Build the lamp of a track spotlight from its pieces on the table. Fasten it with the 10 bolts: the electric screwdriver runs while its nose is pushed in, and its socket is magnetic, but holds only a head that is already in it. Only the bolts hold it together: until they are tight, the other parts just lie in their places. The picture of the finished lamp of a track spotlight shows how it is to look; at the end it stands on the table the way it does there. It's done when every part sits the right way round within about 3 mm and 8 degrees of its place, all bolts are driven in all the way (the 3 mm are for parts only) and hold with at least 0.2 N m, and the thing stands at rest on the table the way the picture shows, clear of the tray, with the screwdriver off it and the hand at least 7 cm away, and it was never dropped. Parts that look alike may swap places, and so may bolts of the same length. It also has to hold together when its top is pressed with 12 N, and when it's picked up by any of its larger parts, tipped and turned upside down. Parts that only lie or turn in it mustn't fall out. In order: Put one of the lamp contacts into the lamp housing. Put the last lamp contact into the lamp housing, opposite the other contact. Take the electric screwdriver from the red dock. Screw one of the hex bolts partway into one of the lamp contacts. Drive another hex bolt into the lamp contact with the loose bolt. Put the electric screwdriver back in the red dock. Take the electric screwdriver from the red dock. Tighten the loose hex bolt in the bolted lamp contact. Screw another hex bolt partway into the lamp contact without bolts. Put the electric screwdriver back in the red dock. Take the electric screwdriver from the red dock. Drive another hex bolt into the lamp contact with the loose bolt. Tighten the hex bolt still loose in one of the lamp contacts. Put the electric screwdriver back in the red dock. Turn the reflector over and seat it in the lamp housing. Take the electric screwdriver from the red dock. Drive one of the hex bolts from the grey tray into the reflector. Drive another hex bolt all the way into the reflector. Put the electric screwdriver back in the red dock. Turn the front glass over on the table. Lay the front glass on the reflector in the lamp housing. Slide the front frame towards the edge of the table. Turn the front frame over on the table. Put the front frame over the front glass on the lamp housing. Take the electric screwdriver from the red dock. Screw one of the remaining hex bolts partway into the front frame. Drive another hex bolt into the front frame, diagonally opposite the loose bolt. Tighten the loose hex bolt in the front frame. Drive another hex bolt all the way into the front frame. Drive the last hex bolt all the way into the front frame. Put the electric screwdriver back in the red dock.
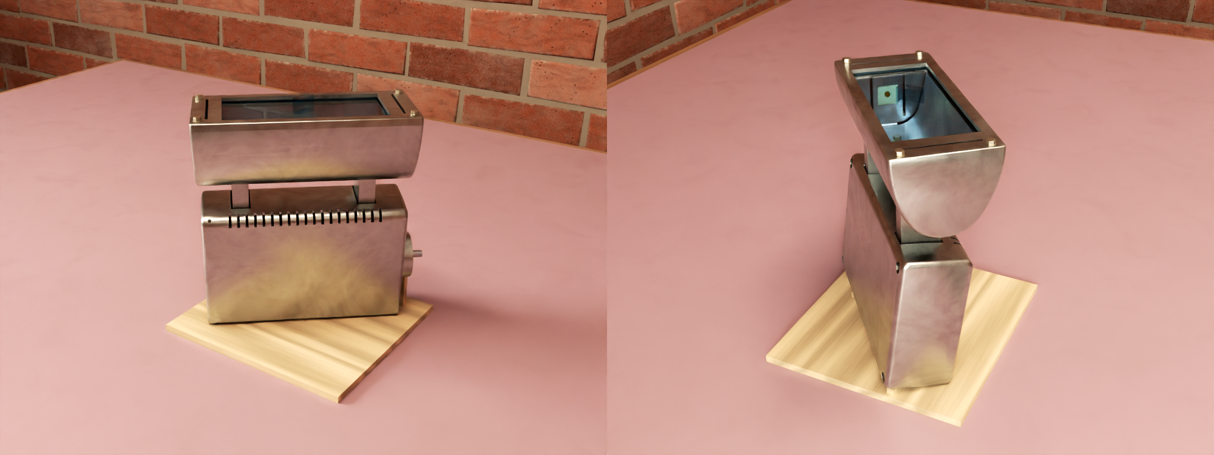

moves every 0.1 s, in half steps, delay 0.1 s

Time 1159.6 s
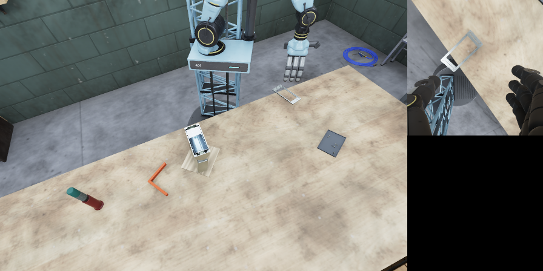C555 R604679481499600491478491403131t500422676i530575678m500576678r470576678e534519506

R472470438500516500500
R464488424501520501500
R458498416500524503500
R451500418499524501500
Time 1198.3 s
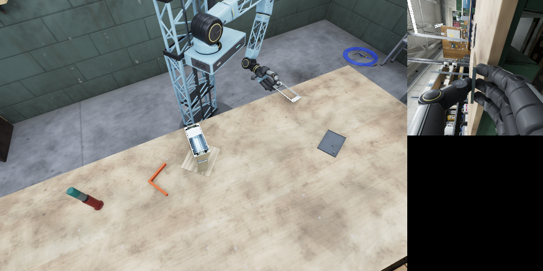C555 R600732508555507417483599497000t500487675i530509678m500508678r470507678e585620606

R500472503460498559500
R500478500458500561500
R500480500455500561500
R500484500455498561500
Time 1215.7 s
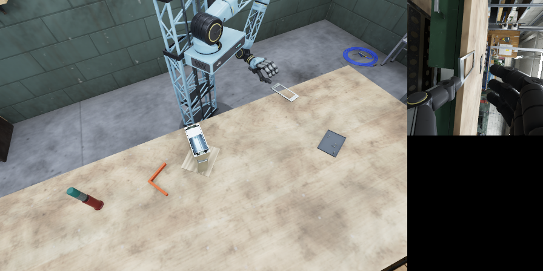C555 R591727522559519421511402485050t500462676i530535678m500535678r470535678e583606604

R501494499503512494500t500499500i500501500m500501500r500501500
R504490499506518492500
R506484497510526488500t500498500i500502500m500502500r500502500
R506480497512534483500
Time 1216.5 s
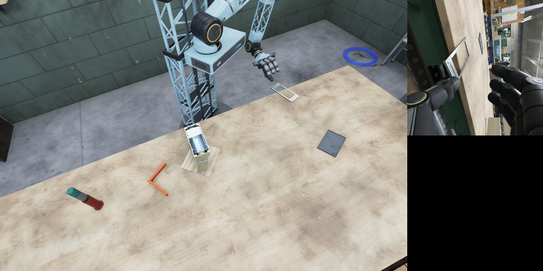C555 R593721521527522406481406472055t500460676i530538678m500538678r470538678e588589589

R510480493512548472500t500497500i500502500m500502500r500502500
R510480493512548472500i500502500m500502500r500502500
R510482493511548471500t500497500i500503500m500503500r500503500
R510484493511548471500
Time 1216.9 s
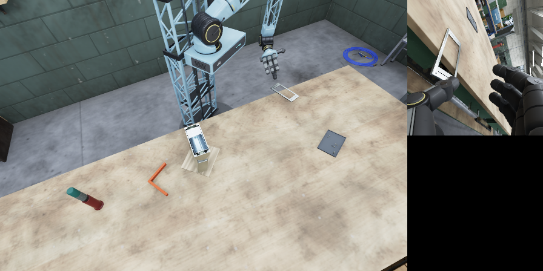C555 R595716519498529404452416476060t500457676i530541678m500540678r470541678e591580576

R510486493510548469500t500497500i500502500m500503500
R510488490508548468500i500502500r500502500
R509488489507548469500t500497500i500503500m500503500r500503500
R509488489505548470500
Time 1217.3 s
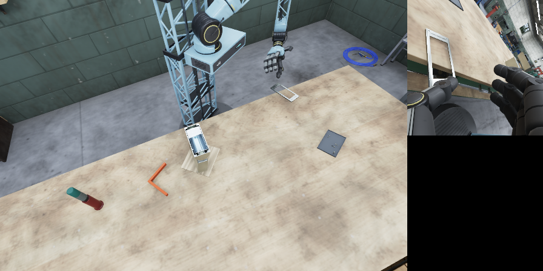C555 R596714518472539412428431492065t500455676i530543678m500543678r470543678e592574564

R507490490505548470500t500497500i500503500m500503500r500503500
R507492490504548469500
R507492490504548469500t500497500i500503500m500503500r500503500e492472456
R506494489504548469500i500502500m500502500r500502500
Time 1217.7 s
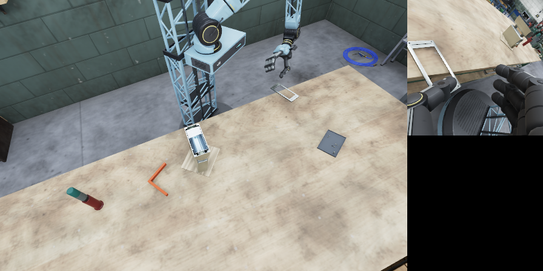C555 R597712516454550427416450519070t500452676i530546678m500546678r470546678e591568554

R505494490501548469500t500497500i500503500m500503500r500503500
R506496489500548470500i500502500m500502500r500502500
R507498490500548470500t500497500i500502500m500502500r500502500
R506498489500548470500
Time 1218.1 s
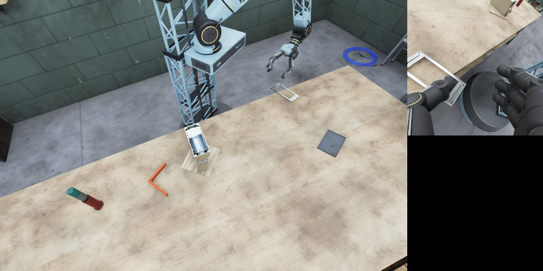C555 R599712515444563446419469549075t500450676i530548678m500548678r470548678e589562544

R503500489500548470500t500497500i500502500m500503500r500503500
R503502489498550472500i500502500m500502500r500502500e484474465
R505502490498550472500t500497500i500503500m500503500r500503500
R503504492498548472500t500498500
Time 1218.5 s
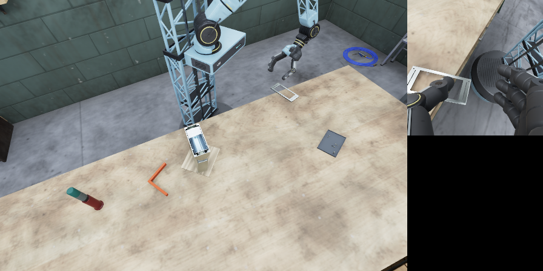C555 R600712513443575466438487577080t500447676i530550678m500550678r470550678e586557537

R502504490497548473500t500498500i500503500m500502500r500502500
R503506492497550473500t500498500i500502500m500502500r500502500
R505506490495550472500t500498500i500502500m500502500r500502500
R502508490495550474500e479476481
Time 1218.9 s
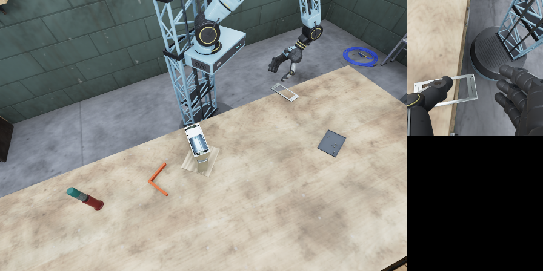C555 R601714512450585484469500595084t500446676i530553678m500552678r470552678e582551530

R500508492495550474500t500498500m500502500r500502500
R502510493495550474500i500501500m500501500r500501500
R500512492495550474500
R502514490495550474500
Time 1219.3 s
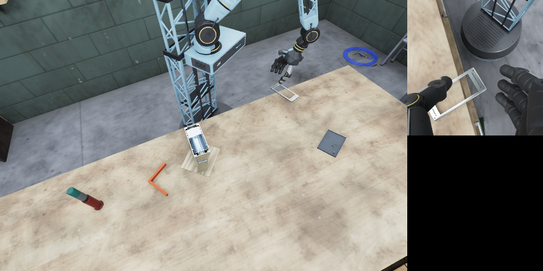C555 R601716510463593496507507599087t500444676i530554678m500554678r470554678e578547527

R502514493494550476500
R500516492494552476500
R500518492494550476500e489490488
R499520493495550477500
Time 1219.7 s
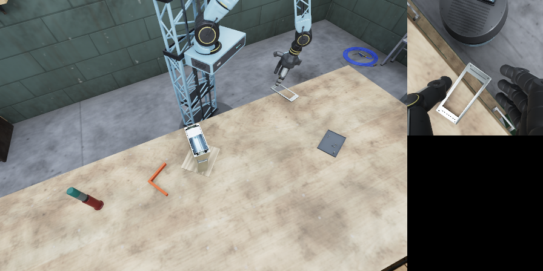C555 R602719509479598502542507591087t500444676i530554678m500554678r470554678e576545524

R500520497495546480500
R502522496496540481500
R500520497496534484500
R499516499496526487500
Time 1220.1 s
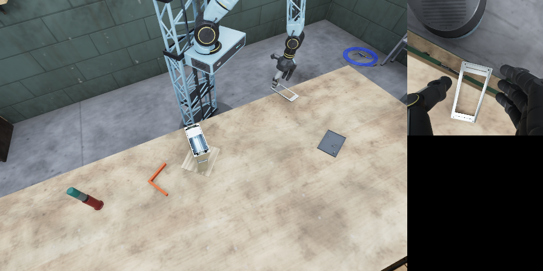C555 R603725508496600503573501568087t500444676i530554678m500554678r470554678e575545519

R500512497497516491500
R499510499499508496500
R501508499500504497500
R500502500
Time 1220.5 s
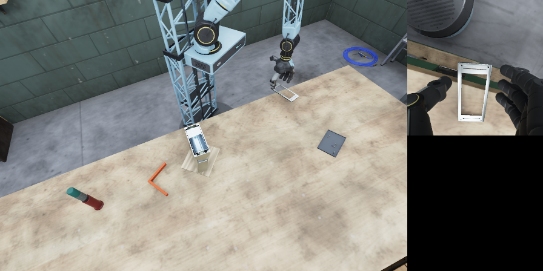C555 R603727507501600501581498559087t500444676i530554678m500554678r470554678e576546517

hold
R500500500500500500500
hold
hold
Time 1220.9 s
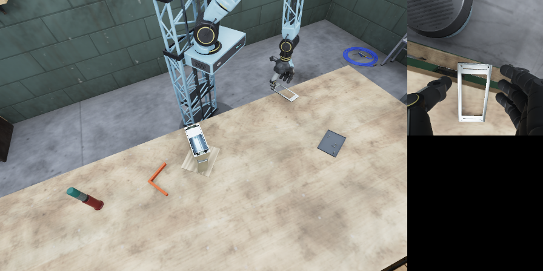C555 R603728507502600501581498559087t500444676i530554678m500554678r470554678e576546516

hold
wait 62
R500504500
R500510500
R500512500
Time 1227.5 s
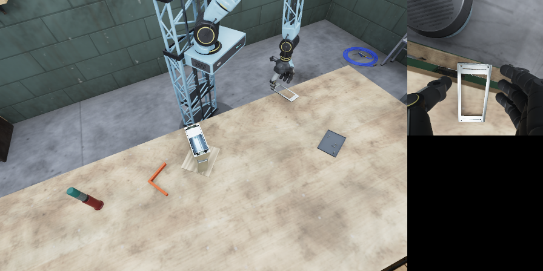C555 R603728507502600501581498559087t500444676i530554678m500554678r470554678e577547516

R497510500
R497510500
R499512499
R500512500
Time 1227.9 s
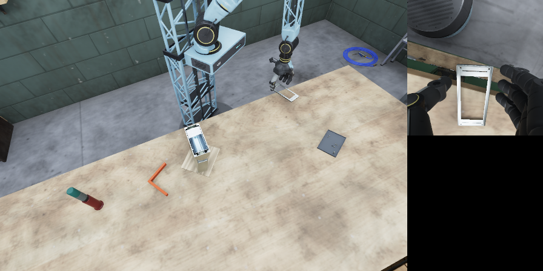C555 R603731507502600501581498559087t500444676i530554678m500554678r470554678e579549515

R500510500
R499510499
R499512499
R500510500
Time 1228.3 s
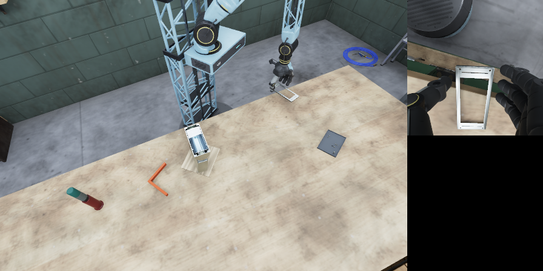C555 R603733507502600501581498559087t500444676i530554678m500554678r470554678e581551513

R500510500
R500510500
R499508499
R499506499
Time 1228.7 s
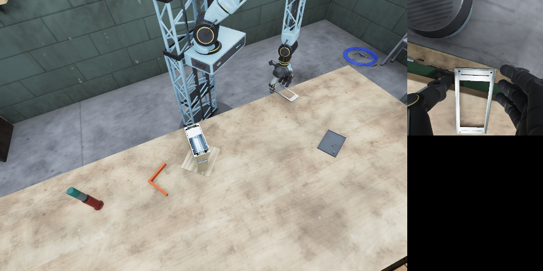C555 R603735507502600501581498559087t500444676i530554678m500554678r470554678e582553512

R499504499
R500502500
hold
hold
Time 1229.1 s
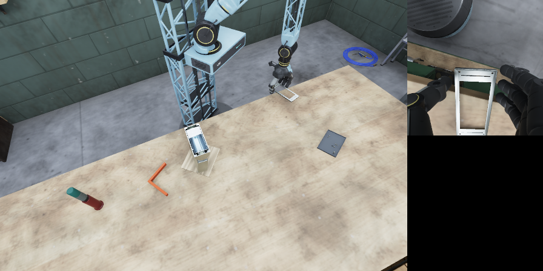C555 R603736507502600501581498559087t500444676i530554678m500554678r470554678e583553511

R500500500
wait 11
Rt500503500i500497500m500497500r500497500
Ri500498500m500498500r500498500
Rt500507500i500497500m500497500r500497500
Rt500508500i500496500m500496500r500496500
Rt500506500
Rt500506500i500495500m500495500r500495500
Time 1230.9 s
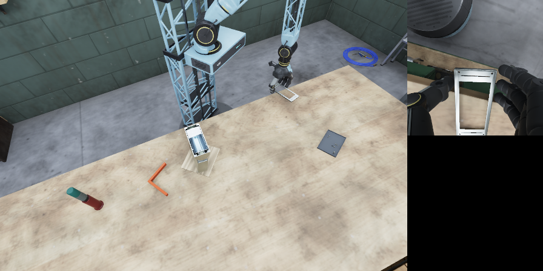C555 R603736507502600501581498559076t500451676i530550678m500550678r470550678e583553511

Rt500505500i500495500m500495500r500495500
Rt500506500
Rt500505499
Rt500507499i500495500m500495500r500496500
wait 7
R500498500
R500494500501500501500
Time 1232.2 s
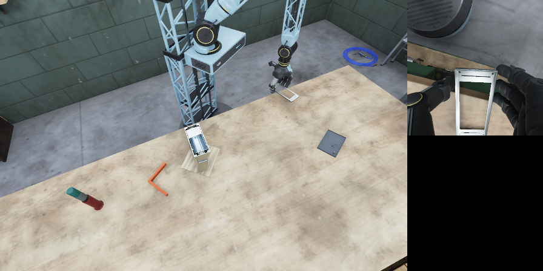C555 R603736507502600501581498559072t500452676i530547678m500547678r470547678e583553511

R500490500
R500488497501502501500
R500486494503502503500
R505486487
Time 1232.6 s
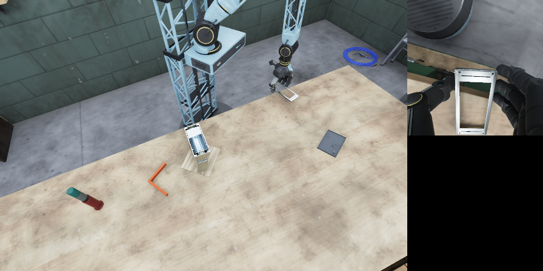C555 R603734507500600503581498558072t500452676i530547678m500547678r470547678e581551512

R509488478
R512488472
R514488468
R514488465
